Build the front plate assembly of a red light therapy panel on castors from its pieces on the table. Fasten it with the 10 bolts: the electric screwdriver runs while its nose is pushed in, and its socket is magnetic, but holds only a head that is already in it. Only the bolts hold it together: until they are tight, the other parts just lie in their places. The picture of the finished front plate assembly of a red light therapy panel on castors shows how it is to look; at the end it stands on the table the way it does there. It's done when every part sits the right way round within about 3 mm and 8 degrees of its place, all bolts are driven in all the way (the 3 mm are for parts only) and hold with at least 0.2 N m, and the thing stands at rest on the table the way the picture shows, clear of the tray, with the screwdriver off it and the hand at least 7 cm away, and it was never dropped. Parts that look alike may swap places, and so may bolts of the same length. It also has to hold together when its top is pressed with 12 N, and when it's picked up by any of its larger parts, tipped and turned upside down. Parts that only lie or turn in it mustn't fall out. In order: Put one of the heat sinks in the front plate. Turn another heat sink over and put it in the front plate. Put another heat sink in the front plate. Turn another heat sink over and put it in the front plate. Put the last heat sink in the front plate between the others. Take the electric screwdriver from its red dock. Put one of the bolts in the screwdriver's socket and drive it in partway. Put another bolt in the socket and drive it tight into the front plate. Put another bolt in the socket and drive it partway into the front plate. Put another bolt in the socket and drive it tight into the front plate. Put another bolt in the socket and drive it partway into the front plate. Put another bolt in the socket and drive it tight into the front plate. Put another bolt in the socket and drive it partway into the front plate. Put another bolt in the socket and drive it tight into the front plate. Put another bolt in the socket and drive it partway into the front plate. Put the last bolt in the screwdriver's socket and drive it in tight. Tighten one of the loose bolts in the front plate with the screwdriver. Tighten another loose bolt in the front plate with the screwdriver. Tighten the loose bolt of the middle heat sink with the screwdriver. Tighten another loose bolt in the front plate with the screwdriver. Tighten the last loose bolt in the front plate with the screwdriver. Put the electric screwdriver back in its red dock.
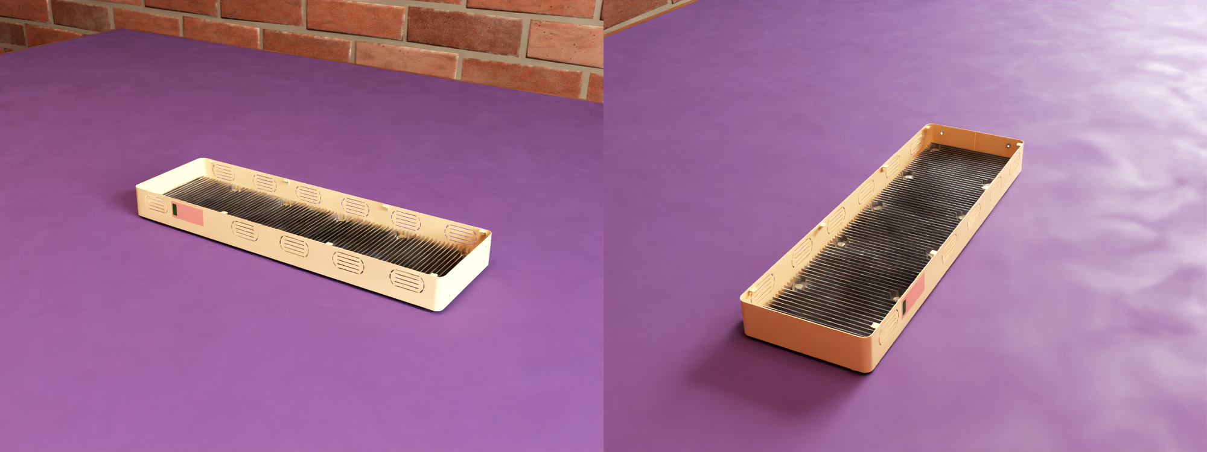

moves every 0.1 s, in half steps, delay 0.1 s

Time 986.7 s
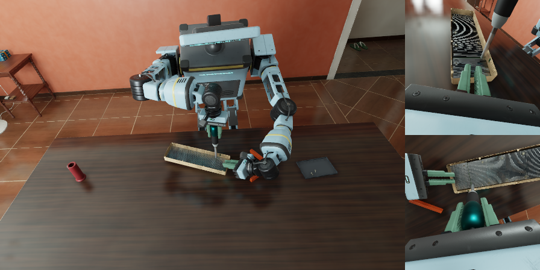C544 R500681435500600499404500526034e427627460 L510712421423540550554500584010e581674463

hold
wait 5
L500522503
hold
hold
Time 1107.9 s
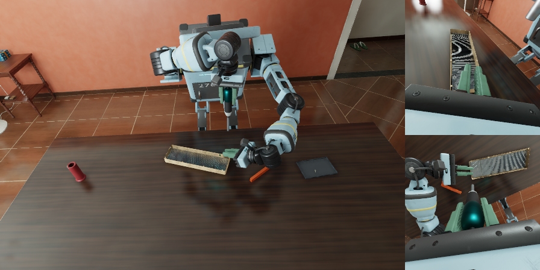C544 R515631430500600500404500527034e453605468 L510694422423540550554500584010e588667462

R500486500
hold
R500498500
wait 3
R502502504
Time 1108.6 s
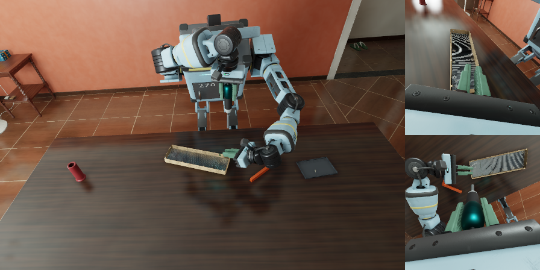C544 R515629430500600499404500527034e455604469 L510694421423540550554500584010e588667462

R506508512
R515518523497498500500e488498499
R522526535
R522532545500500500500e484498498
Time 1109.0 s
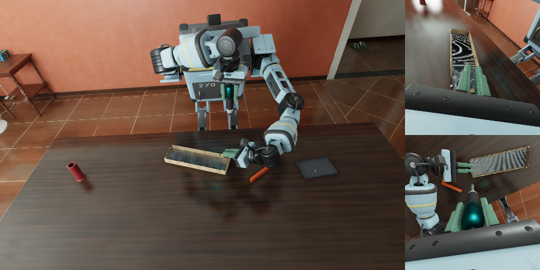C544 R517632434500600498403500526034e454604469 L510694421423540550554500584010e588667462

R517536549
R512532545
R507524535e490500500
R503510520
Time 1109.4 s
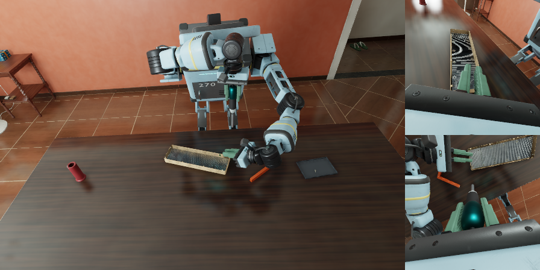C544 R521639444500600498404500526034e450604468 L510694421423540550554500584010e588666463

R501500506
hold
hold
hold
hold
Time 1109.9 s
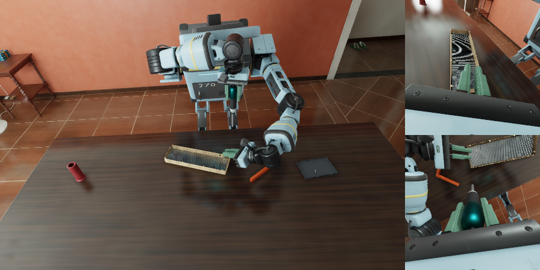C544 R521640445500600499404500526034e449604468 L510694421423540550554500584010e588667462

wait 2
L506502499498500499500
R499500502 L517502500492502497500
R500502500 L537506497483506496500
R500504500 L560510491476510493500
R500506500 L580514488466514489500
